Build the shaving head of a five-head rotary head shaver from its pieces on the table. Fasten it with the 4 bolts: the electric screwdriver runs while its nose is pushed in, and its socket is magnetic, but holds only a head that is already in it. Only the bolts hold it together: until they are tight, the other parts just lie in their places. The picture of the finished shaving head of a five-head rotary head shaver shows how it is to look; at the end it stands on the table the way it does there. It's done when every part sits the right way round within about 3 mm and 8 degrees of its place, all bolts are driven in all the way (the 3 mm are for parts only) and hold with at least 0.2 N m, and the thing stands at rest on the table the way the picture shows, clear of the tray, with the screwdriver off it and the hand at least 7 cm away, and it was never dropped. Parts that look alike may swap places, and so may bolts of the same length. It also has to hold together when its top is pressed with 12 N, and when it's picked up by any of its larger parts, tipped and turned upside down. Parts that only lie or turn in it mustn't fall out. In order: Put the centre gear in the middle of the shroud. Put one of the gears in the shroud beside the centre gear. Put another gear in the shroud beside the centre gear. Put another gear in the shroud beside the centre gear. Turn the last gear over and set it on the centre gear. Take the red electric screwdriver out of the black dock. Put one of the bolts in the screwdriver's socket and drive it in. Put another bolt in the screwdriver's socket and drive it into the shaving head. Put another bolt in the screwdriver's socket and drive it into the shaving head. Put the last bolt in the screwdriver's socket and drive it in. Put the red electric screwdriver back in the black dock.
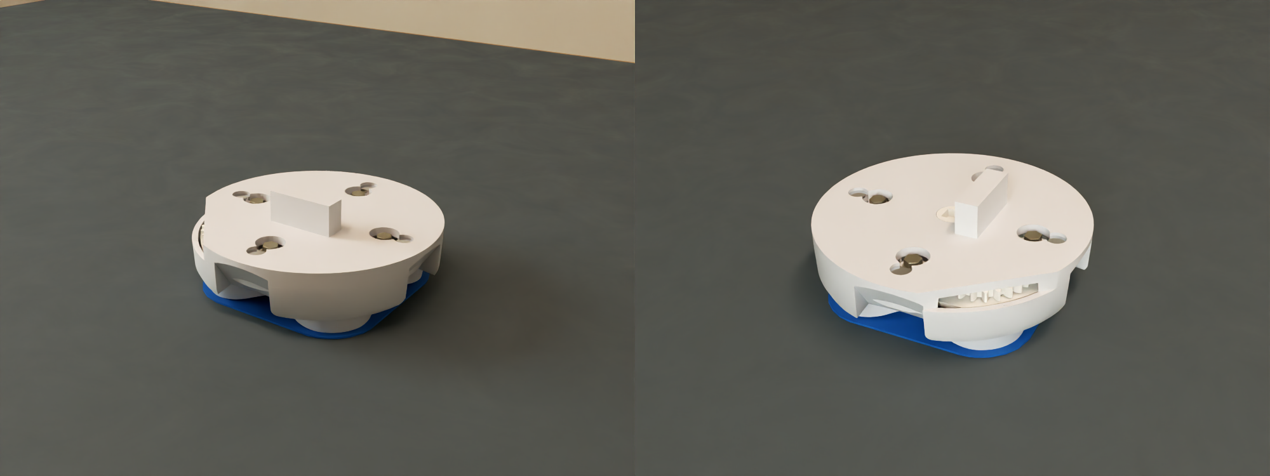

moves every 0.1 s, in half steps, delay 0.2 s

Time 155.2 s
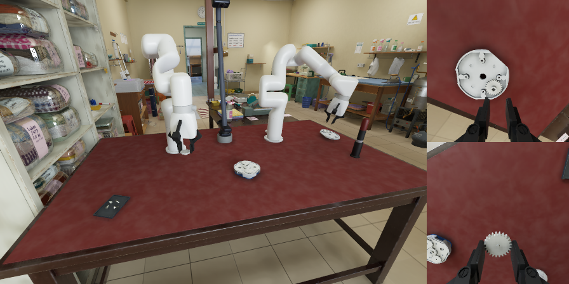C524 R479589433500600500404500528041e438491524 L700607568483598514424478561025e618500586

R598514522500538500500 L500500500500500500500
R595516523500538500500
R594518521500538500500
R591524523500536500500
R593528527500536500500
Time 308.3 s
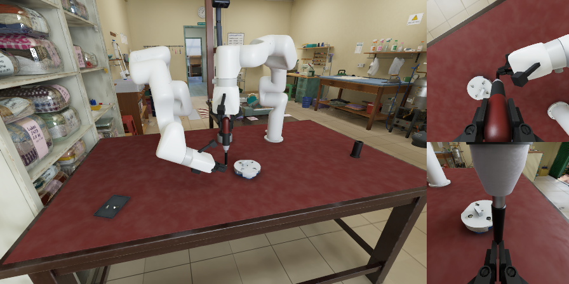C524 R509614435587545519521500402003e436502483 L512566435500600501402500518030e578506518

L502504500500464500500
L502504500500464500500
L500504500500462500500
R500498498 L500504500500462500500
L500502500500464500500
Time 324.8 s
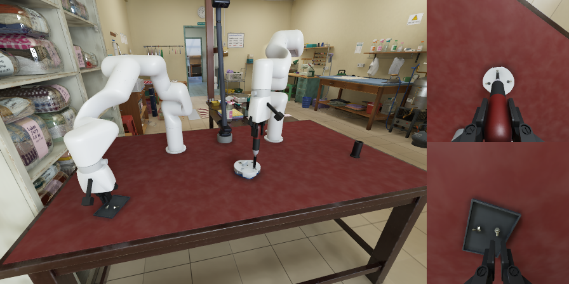C524 R396623398498598518401500487008e428509474 L547578447499600500426500433030e594493540

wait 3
L502500498
L502502498
hold
L500500500
L500500500
L500502500
L500502500
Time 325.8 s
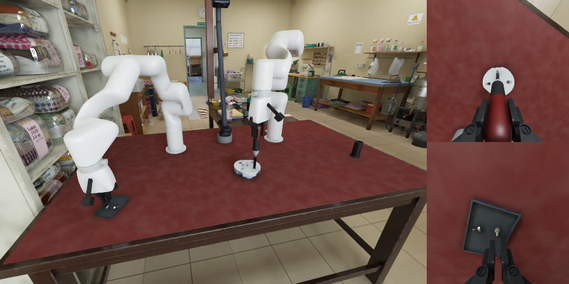C524 R396623398498598518401500487008e428509474 L547579447499600500426500433030e594493540

L500502500
hold
L500500500
L500500500
hold
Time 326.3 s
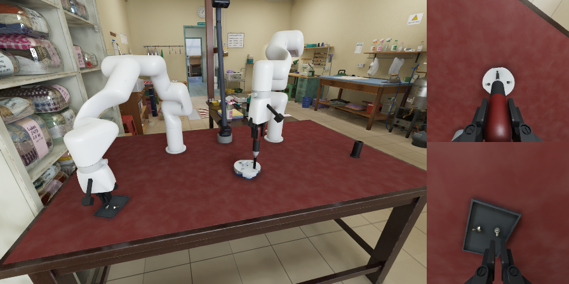C524 R396623398498598518401500487008e428509474 L547580447499600501426500433030e594493540

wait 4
L500502500
L500506500
L500508500
L500510500
L500512500
hold
hold
L502512502
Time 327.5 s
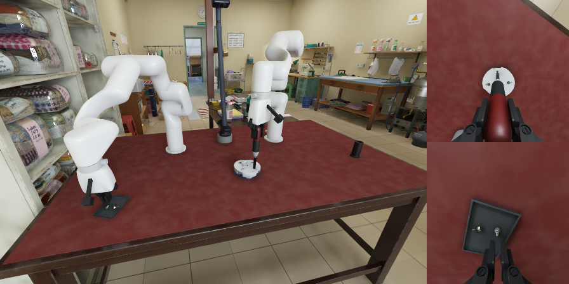C524 R396623398498598518401500487008e428509474 L547580446499600501426500433030e593493539

hold
hold
L500512500
hold
hold
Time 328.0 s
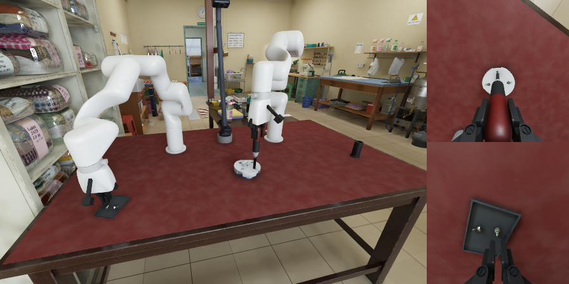C524 R396623398498598518401500487008e428509474 L547581446499600501426500433030e593493539

hold
L502512502
hold
L502512500
hold
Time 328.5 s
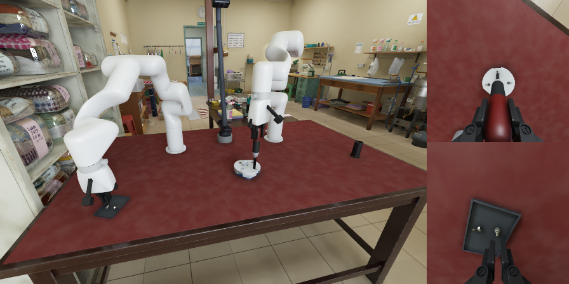C524 R396623398498598518401500487008e428509474 L547581447499600501426500433030e593493539

L500514500
hold
hold
L502512502
hold
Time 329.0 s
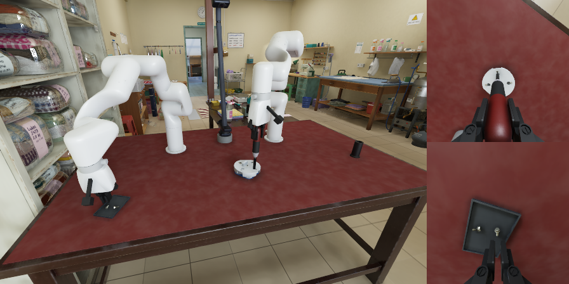C524 R396623398498598518401500487008e428509474 L547581446499600501426500433030e593494539

hold
hold
L500514500
hold
hold
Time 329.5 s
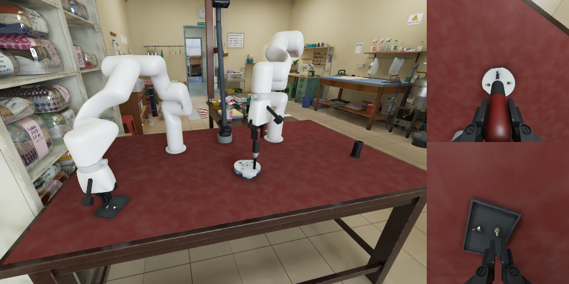C524 R396623398498598518401500487008e428509474 L547581446499600501426500433030e593494539

L502512502
hold
hold
L502514500
hold
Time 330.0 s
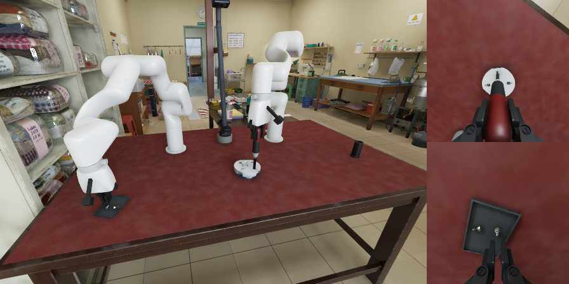C524 R396623398498598518401500487008e428509474 L547581446499600501426500433030e593494539

hold
hold
hold
L500514502
hold
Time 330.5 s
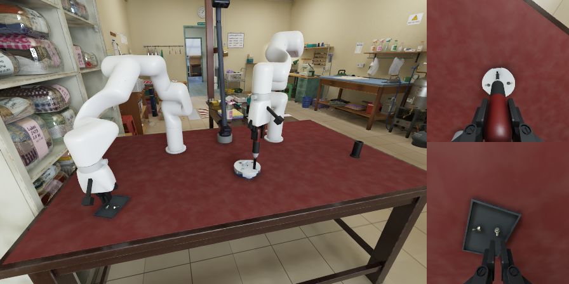C524 R396623398498598518401500487008e428509474 L547582446499600501426500433030e593494539

hold
hold
hold
hold
hold
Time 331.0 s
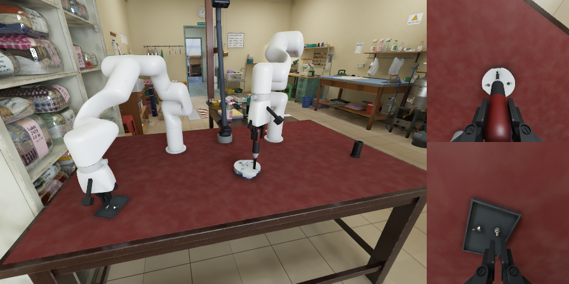C524 R396623398498598518401500487008e428509474 L547582446499600501426500433030e593494539

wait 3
L502510500
L502508502498498500500
L502502502
L500498502498496500500
L500496500
L500496500
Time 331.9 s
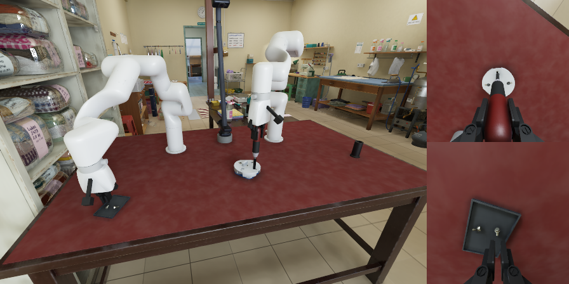C524 R396623398498598518401500487008e428509474 L547581447499600500427500432030e594493539

L500492500
L500490500
L500484500
L500484500
L500490500
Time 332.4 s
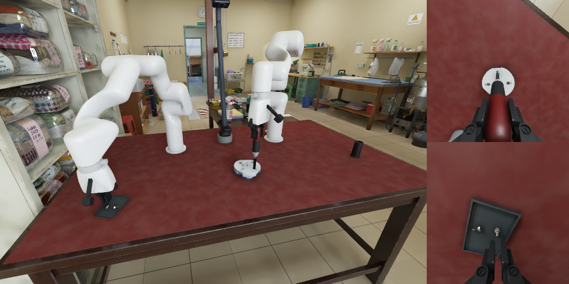C524 R396623398498598518401500487008e428509474 L547579447499600499427499431030e594493540

L500494500
hold
hold
hold
hold
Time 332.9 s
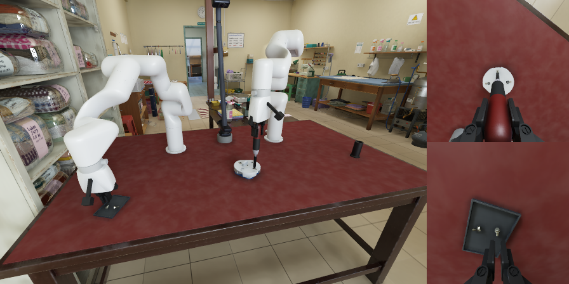C524 R396623398498598518401500487008e428509474 L547578447500600500427500431030e594493540

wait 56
R500502500502500500500
R500504500506500501500
R500508500510500502500
R500510500512500502500
R502512500
R502512498504498499500
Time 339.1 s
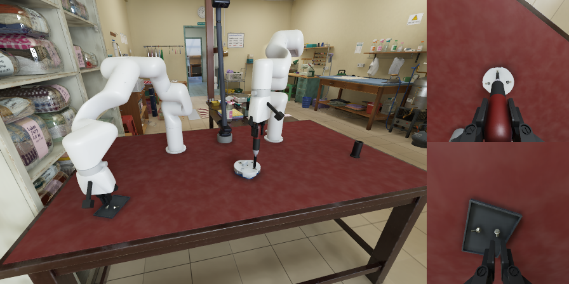C524 R396625398497597524401500487009e428512471 L547578447500600500427500431030e594493540

R500510498
R500510500
R500506500
R500504500
hold
